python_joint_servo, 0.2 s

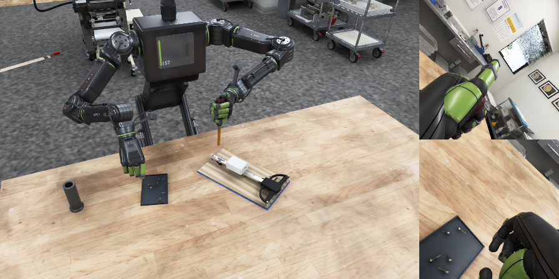R joints 37 46 -30 105 40 -80 31, 535 -283 88, 0 0 -100, 100 2 0, 13, tips 17 26 107, 18 65 108, 6 43 74, -10 41 66, -22 39 59. L joints 90 38 -104 106 135 29 43, 546 -44 319, 9 -99 10, -99 -10 -4, 0, tips 66 -95 80, 22 -45 82, 5 -39 76, -11 -38 74, -30 -51 79. Torso joints 359. Base. Camera 1403 -379 907, -73 30 -62, 38 93 1
right.servo_j([0.648, 0.806, -0.527, 1.833, 0.697, -1.394, 0.544])
right.gripper.move(0.013)
right.move_thumb(0.017, 0.026, 0.107)
right.move_index(0.018, 0.065, 0.108)
right.move_middle(0.006, 0.043, 0.074)
right.move_ring(-0.010, 0.041, 0.066)
right.move_little(-0.022, 0.039, 0.059)
left.servo_j([1.568, 0.655, -1.814, 1.857, 2.362, 0.512, 0.758])
left.gripper.move(0.000)
left.move_thumb(0.066, -0.095, 0.080)
left.move_index(0.022, -0.045, 0.082)
left.move_middle(0.005, -0.039, 0.076)
left.move_ring(-0.011, -0.038, 0.074)
left.move_little(-0.030, -0.051, 0.079)
torso.move(0.359)
base.move(0.000, 0.000, 0.000)

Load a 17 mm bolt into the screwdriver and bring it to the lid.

right.servo_j([0.619, 0.789, -0.542, 1.824, 0.650, -1.372, 0.575])
right.gripper.move(0.007)
right.move_thumb(0.017, 0.031, 0.107)
right.move_index(0.018, 0.060, 0.108)
right.move_middle(0.006, 0.044, 0.074)
left.servo_j([1.564, 0.736, -1.852, 1.899, 2.424, 0.625, 0.676])
left.move_thumb(0.065, -0.095, 0.080)
left.move_index(0.022, -0.045, 0.078)
left.move_middle(0.005, -0.039, 0.072)
left.move_ring(-0.011, -0.038, 0.072)
left.move_little(-0.030, -0.051, 0.078)
torso.move(0.365)
